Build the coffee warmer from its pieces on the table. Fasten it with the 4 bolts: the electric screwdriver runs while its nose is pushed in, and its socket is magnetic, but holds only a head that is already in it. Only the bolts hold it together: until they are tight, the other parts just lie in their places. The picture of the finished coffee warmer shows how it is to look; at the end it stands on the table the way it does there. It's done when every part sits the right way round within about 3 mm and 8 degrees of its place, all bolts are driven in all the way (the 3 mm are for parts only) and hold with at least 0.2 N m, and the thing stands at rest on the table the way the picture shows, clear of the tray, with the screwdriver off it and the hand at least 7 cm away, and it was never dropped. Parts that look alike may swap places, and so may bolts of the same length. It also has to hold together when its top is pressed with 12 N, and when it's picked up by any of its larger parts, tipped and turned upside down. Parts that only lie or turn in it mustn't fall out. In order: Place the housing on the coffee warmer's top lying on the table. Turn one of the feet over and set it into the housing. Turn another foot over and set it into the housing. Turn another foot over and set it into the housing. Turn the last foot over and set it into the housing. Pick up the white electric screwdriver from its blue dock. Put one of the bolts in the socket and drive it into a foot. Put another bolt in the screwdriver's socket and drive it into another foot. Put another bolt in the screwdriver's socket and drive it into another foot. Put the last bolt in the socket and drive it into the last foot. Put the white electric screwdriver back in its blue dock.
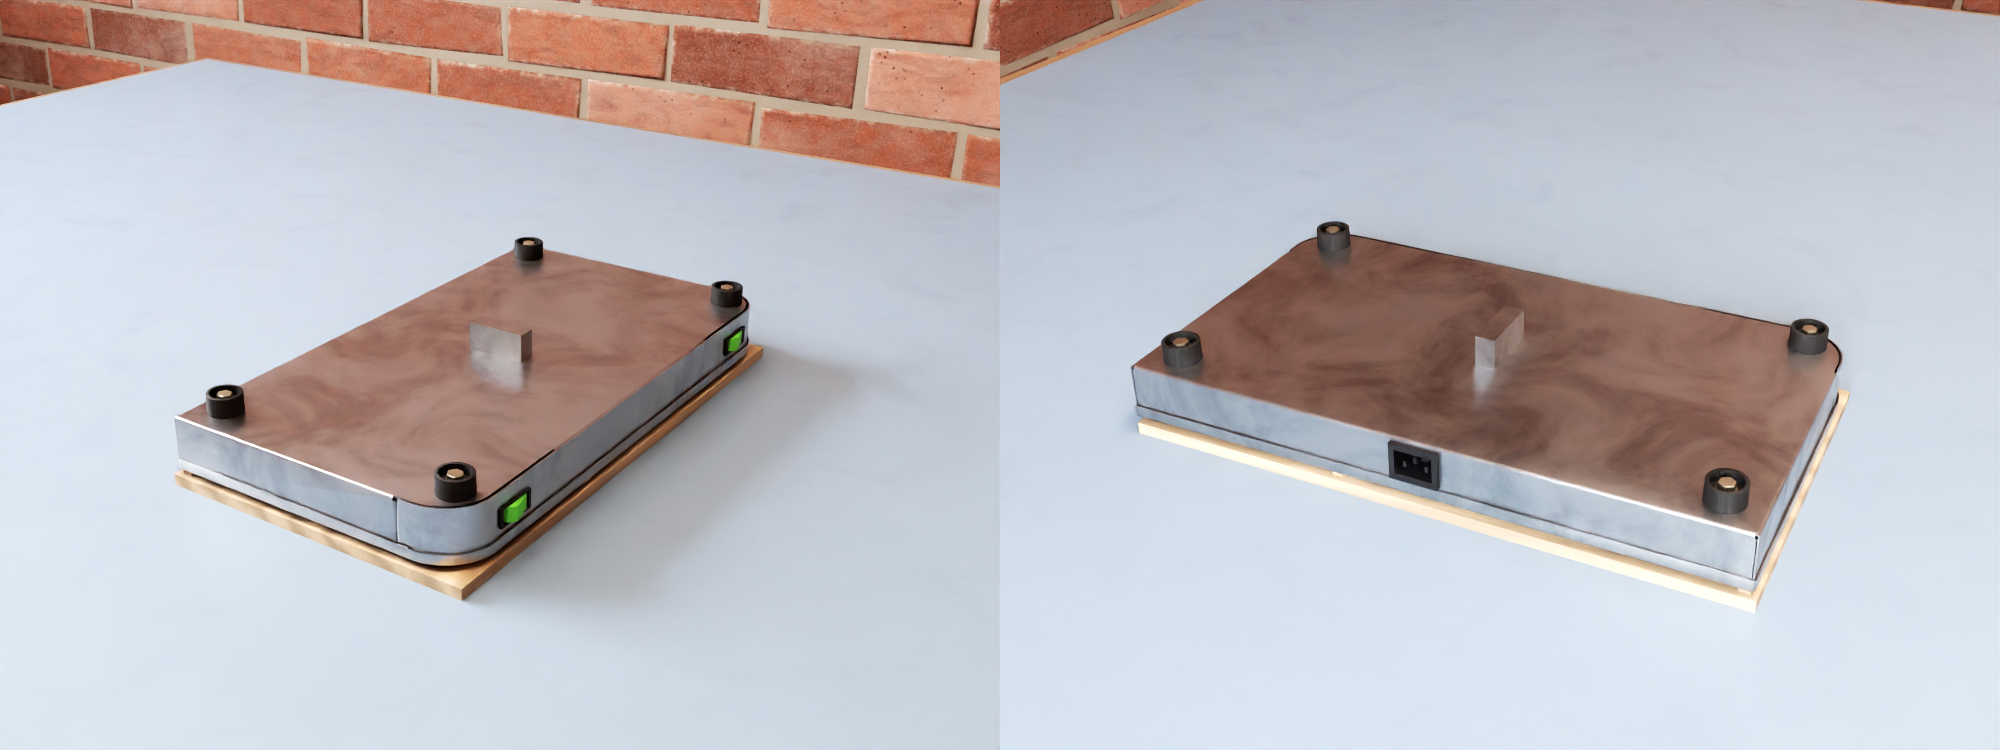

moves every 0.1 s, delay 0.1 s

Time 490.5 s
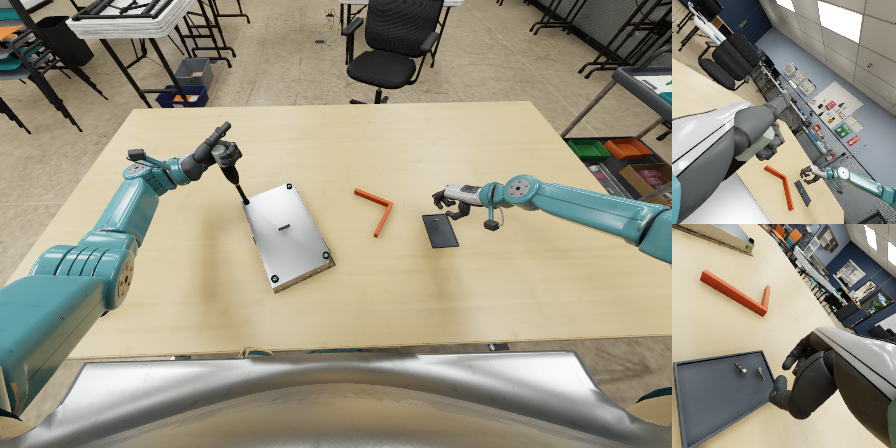C557 R581644355494600506435492576004t518533606i518561608m507544574e619560277 L444595355595494470470498405000t567406580i521459577m505461575e409584280 E499558

Lm500499492
hold
hold
hold
hold
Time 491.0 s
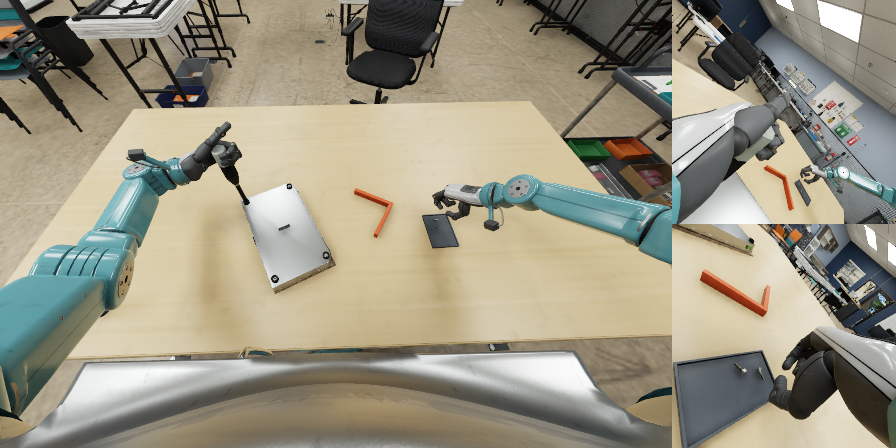C557 R581644355494600506435492576004t518533606i518561608m507544574e619560277 L444595355595494470470498405000t567406580i521459577m505462574e409584280 E499558

hold
hold
hold
Le529508508
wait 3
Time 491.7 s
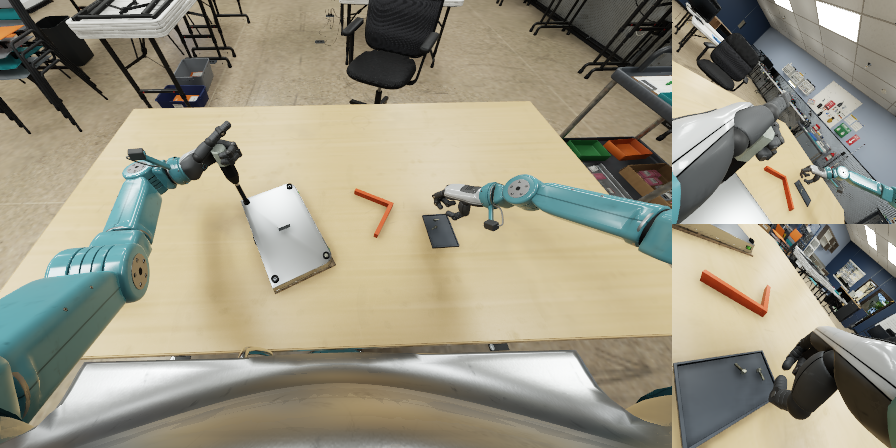C557 R581644355494600506435492576004t518533606i518561608m507544574e620561277 L444595355595494470470499405000t567406580i521459577m505462574e415586281 E499558

hold
hold
hold
hold
hold
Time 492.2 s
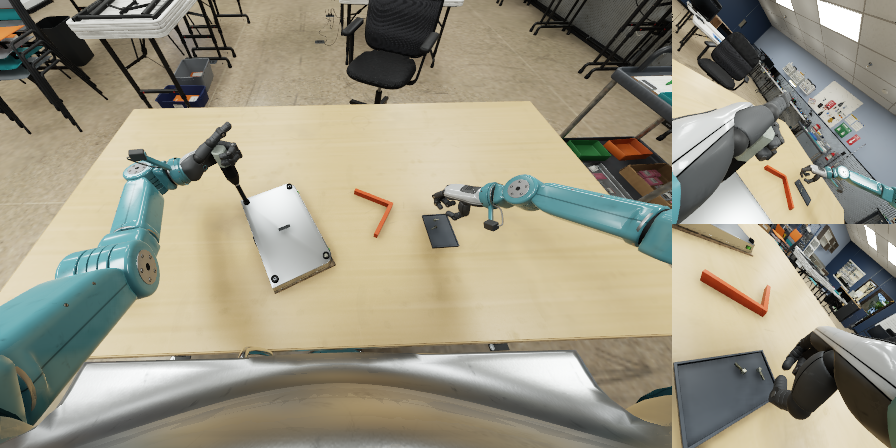C557 R581644355494600506435492576004t518533606i518561608m507544574e619561277 L444595355595494470470498405000t567406580i521459577m505462574e416586282 E499558

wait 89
Le494499498
Le490498497
Le489498497
Le491497498
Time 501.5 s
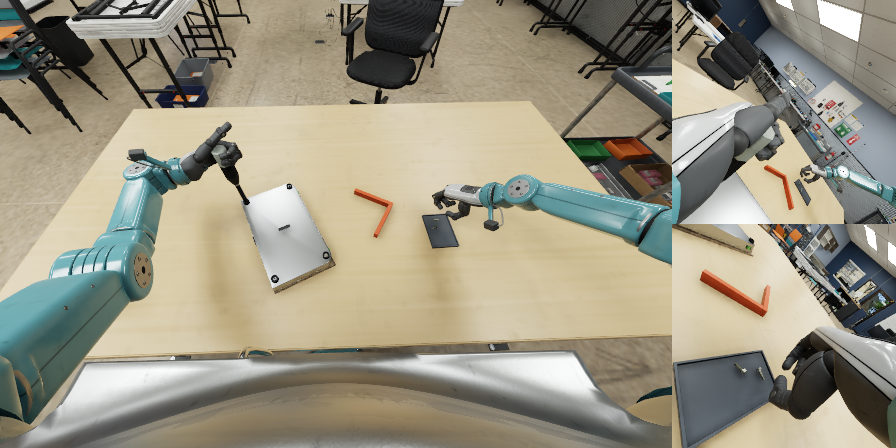C557 R581644355494600506435492576004t518533606i518561608m507544574e619561277 L444595355595494469469498405000t567406580i521459577m505462574e414585281 E499558

Le491497498
hold
L499504500
L500502500
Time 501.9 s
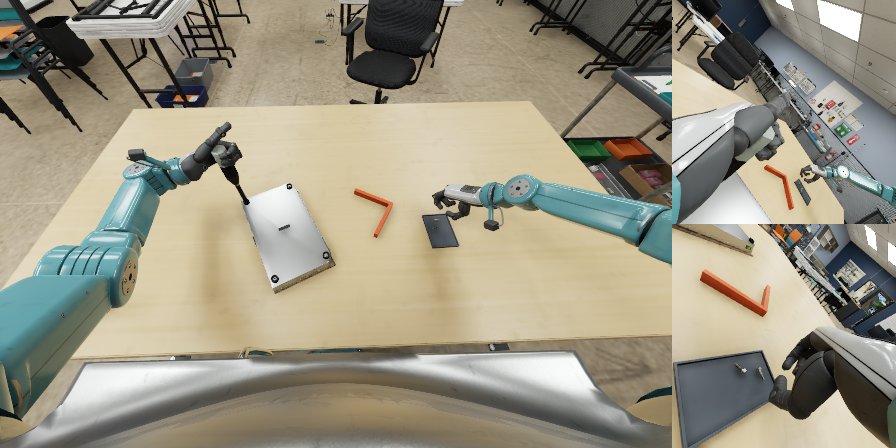C557 R581644355494600506435492576004t518533606i518561608m507544574e619561277 L444595355595494470469498405000t567406580i521459577m505462574e410584280 E499558

L500499499
L499495499
L499491499
L502485498498500499500
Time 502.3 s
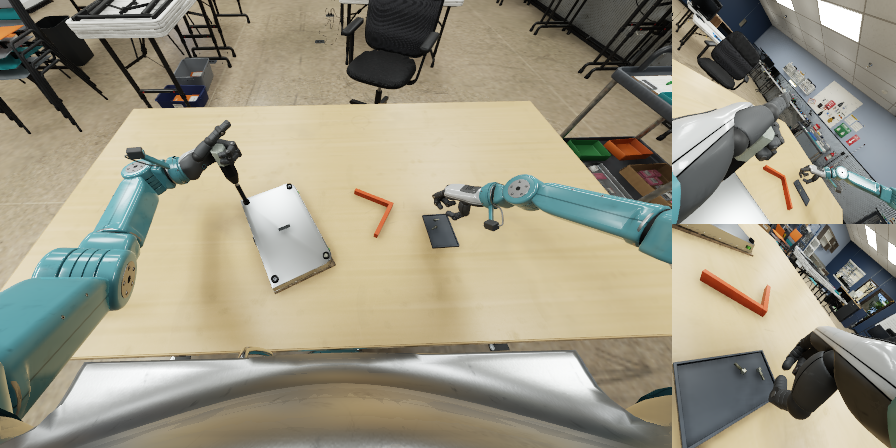C557 R581644355494600506435492576004t518533606i518561608m507544574e620560277 L444594355595494470469497405000t567406580i521460577m505462574e410585279 E499558

L505479495497500500500e490505486
L512480489495500501500
L518480484492500502500
L527481482488499502500
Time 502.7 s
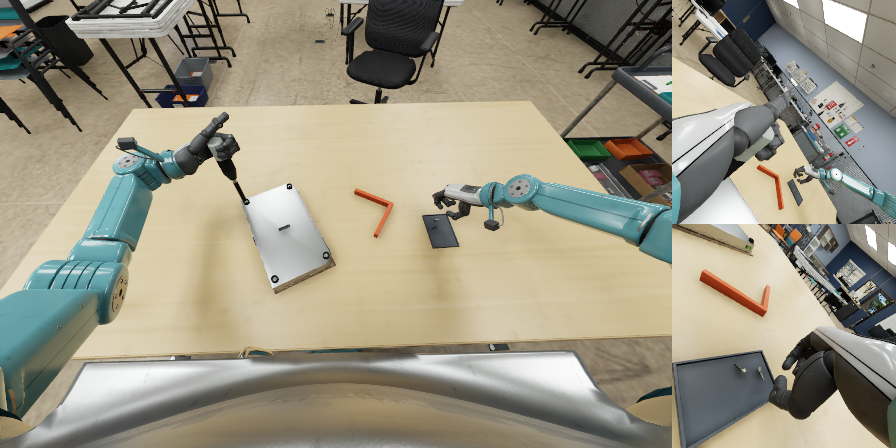C558 R583647351495600506437492577004t518533606i518561608m507544574e620564273 L448590351594492468468493406000t566406580i521460577m505462574e407590273 E499558

L534481481486498502500
L541484483485495501500
L544487489485492499500
L546492494487490497500
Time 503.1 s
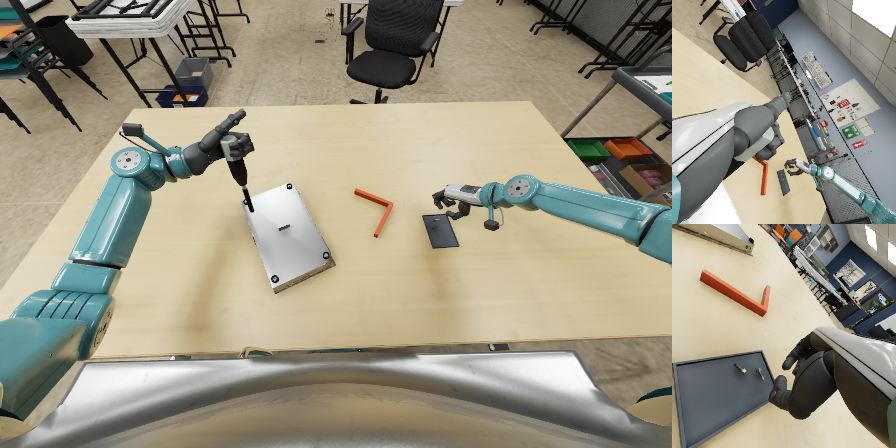C558 R583648351494600506437492577004t518533606i518561608m507544574e620564273 L462582344596488474472474408000t566406580i521460577m505462574e402595263 E499558

L546495499490487495500
L543499501493485493500e511511490
L539503500495485491500
L534505499496485489500
